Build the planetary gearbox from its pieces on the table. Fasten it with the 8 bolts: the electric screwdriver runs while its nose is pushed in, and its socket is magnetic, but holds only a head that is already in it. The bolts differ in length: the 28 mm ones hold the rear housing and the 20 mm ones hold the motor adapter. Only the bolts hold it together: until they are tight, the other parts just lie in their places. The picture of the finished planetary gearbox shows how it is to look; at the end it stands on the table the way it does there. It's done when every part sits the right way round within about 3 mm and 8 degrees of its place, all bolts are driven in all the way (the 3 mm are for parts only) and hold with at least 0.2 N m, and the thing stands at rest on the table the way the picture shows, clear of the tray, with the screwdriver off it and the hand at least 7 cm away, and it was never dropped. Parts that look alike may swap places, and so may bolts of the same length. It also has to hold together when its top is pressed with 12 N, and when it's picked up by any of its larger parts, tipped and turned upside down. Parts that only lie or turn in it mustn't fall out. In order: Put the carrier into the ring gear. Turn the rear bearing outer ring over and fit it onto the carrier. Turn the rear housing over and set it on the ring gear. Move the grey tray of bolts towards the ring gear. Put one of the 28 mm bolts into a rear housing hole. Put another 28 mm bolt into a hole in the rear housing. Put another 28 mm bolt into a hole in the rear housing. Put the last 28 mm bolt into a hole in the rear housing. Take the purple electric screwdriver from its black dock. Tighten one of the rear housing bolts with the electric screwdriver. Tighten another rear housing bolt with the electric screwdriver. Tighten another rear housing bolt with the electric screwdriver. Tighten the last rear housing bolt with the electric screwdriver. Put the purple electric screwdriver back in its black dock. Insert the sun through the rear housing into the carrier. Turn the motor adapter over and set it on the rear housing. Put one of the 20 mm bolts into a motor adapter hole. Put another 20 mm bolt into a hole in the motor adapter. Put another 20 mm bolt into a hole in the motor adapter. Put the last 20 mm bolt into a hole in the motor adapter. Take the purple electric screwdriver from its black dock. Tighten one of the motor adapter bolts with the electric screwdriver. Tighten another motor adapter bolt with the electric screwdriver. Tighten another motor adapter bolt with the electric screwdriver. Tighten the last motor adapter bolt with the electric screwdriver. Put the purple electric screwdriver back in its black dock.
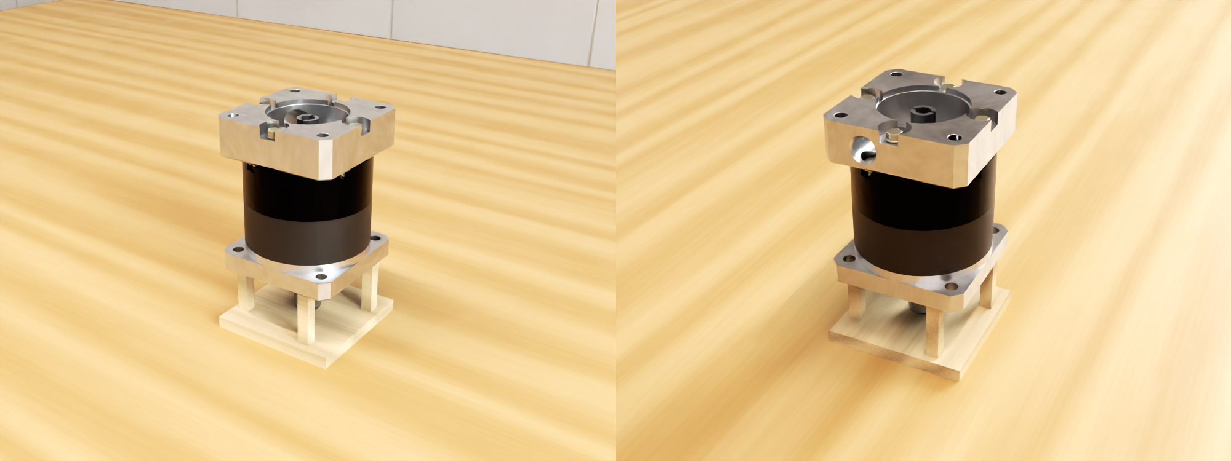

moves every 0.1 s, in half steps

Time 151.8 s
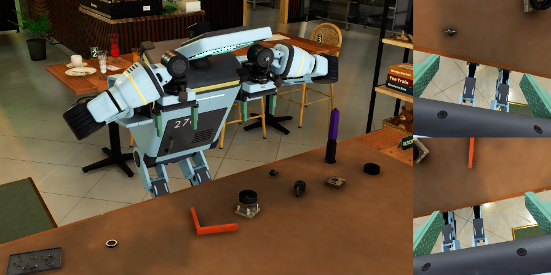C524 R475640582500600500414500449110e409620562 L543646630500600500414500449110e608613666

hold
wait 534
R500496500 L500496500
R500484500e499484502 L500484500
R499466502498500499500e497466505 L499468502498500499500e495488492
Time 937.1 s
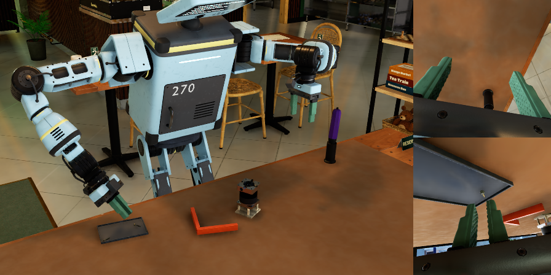C524 R434705565563575478533500594014e355606604 L581646627500600500448501586080e615608694

hold
hold
hold
hold
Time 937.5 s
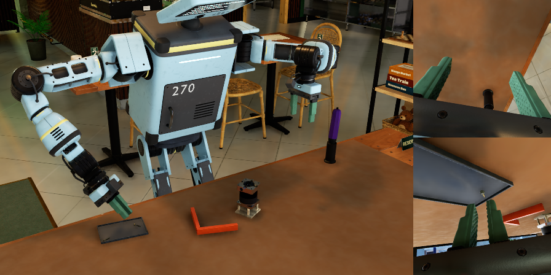C524 R434705565563575478533500594014e355606604 L581646627500600500448501586080e615608694

hold
hold
hold
hold
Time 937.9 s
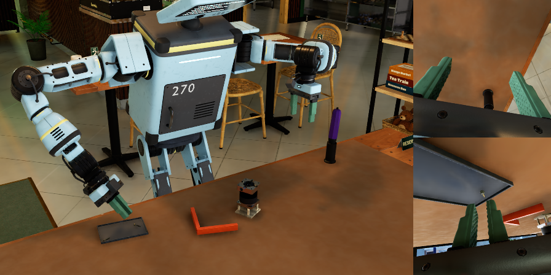C524 R434705565563575478533500594014e355606604 L581646627500600500448501586080e615608694

hold
hold
hold
hold
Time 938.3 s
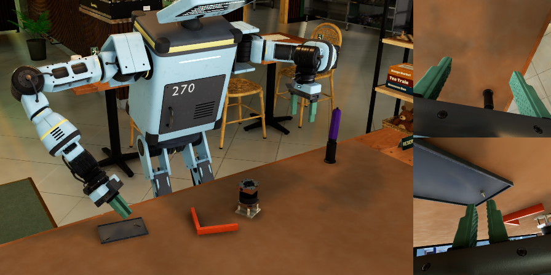C524 R434705565563575478533500594014e355606604 L581646627500600500448501586080e615608694

hold
hold
hold
hold
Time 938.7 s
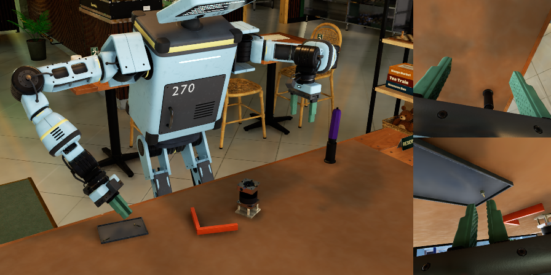C524 R434705565563575478533500594014e355606604 L581646627500600500448501586080e615608694

hold
hold
hold
hold
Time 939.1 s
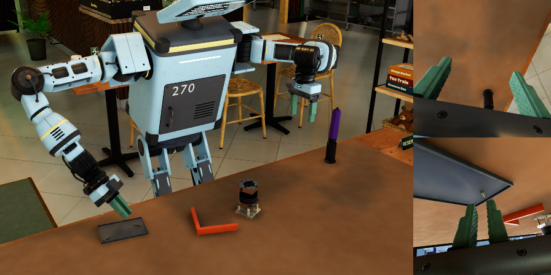C524 R434705565563575478533500594014e355606604 L581646627500600500448501586080e615608694

hold
hold
hold
hold
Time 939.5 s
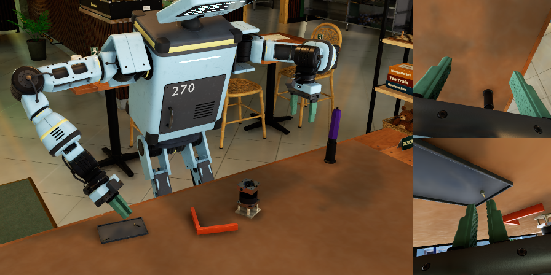C524 R434705565563575478533500594014e355606604 L581646627500600500448501586080e615608694

hold
hold
hold
hold
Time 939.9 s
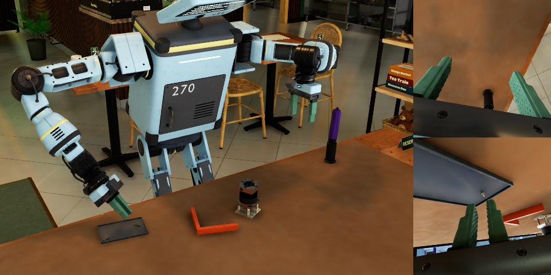C524 R434705565563575478533500594014e355606604 L581646627500600500448501586080e615608694

hold
hold
hold
hold
